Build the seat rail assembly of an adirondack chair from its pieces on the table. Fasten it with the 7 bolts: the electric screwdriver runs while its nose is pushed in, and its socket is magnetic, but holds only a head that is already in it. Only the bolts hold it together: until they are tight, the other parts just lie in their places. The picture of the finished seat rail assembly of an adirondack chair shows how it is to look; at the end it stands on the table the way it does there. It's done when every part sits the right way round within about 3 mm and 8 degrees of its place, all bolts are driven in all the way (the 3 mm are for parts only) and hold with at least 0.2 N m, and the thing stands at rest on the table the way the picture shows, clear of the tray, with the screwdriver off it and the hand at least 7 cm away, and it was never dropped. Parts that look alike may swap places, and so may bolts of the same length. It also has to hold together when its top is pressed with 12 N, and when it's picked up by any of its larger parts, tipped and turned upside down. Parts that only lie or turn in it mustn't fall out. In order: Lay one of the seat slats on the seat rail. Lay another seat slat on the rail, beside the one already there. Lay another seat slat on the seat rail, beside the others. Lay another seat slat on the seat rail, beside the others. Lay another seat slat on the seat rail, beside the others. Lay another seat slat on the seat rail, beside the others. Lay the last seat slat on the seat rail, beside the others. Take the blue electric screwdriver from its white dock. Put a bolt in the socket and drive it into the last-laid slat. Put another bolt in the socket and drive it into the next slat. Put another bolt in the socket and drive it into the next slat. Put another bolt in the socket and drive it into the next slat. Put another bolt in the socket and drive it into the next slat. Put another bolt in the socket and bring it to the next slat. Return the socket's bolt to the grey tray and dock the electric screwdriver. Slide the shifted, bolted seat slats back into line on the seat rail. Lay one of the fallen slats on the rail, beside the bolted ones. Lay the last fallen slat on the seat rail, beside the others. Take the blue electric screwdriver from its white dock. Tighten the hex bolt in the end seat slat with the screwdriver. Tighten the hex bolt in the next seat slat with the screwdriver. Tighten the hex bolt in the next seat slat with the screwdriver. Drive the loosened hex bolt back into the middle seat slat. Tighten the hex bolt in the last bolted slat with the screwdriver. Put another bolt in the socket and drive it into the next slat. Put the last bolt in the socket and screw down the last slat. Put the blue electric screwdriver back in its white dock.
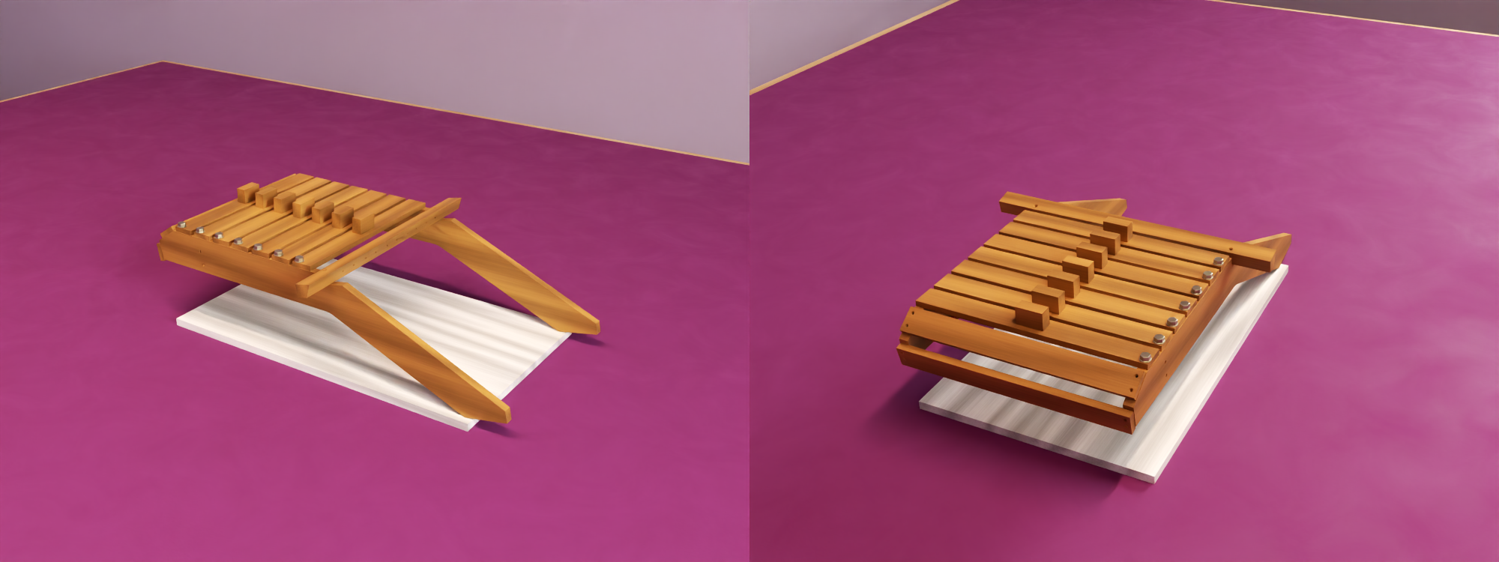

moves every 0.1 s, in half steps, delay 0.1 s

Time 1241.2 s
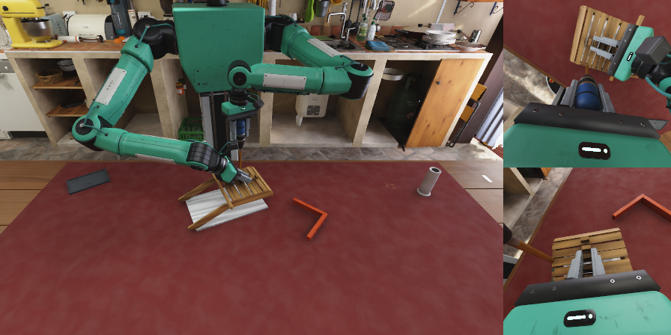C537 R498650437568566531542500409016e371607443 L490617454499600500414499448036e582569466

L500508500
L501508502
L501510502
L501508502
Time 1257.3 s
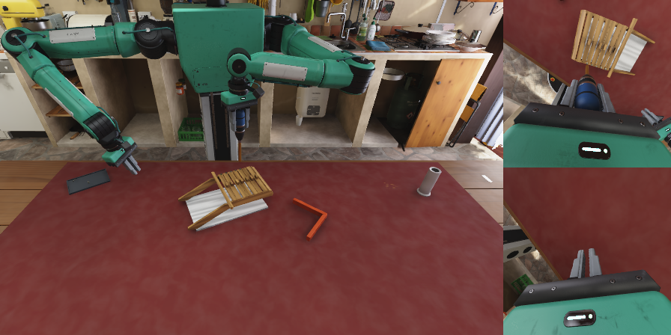C537 R385655452524596511457521412009e311548492 L490608454499600500414499448036e582564464

R394514515500524518500
R395514513498524519500
R393512514495524518500
R392512516495524518500e498464532
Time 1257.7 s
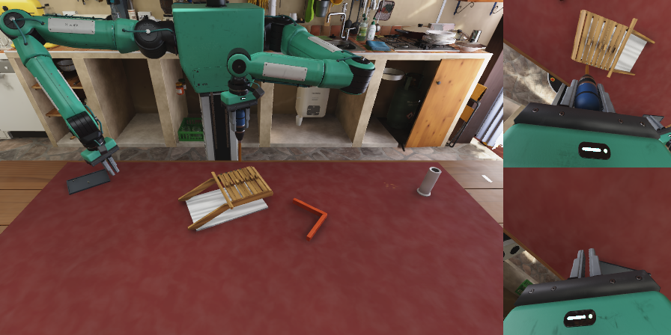C537 R362658455513599507440513421009e310537499 L490608453499600500414500448036e582565464

R394510515496524515500
R398512514496524515500
R412520511495520513500
R435528507496514511500
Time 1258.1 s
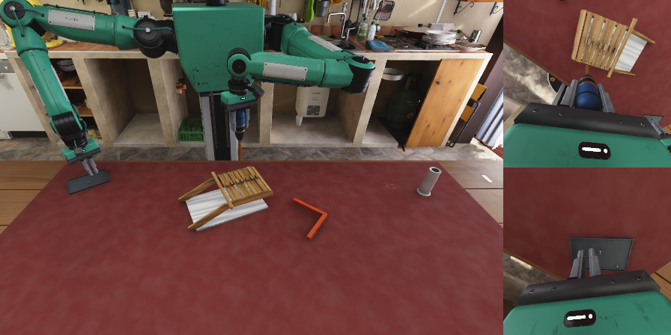C537 R341662457504600502427504432009e310531503 L490608454499600500414499448036e582564464

R458530505496510506500
R478528509497506504500
R492520506499502503500
R500512504
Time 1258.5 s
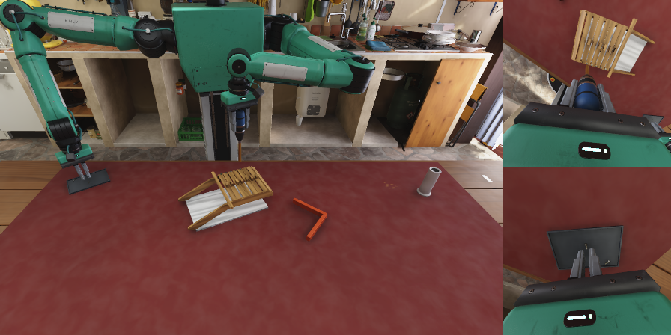C537 R334668458501600501423501436009e310534501 L490608453499600500414500448036e582564464

hold
hold
hold
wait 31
R501502502
